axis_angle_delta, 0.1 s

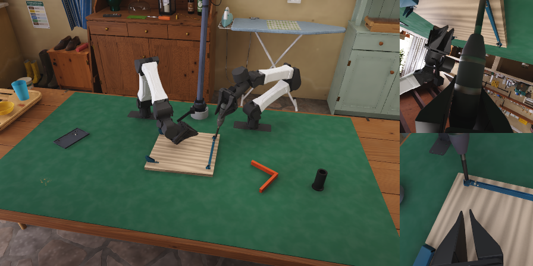R 264 30 66, -37 61 -70, 86 51 -1, 12. L 230 138 159, 76 -55 -35, 54 83 -13, 35. Camera 1441 267 916, -80 -15 -58, -18 98 0

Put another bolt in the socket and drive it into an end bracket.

right position: 0.0 0.0 0.0; gripper: 1.3
left position: 0.2 -1.2 0.1; rotation: 0.98 0.21 0.07 4.6; gripper: 2.5
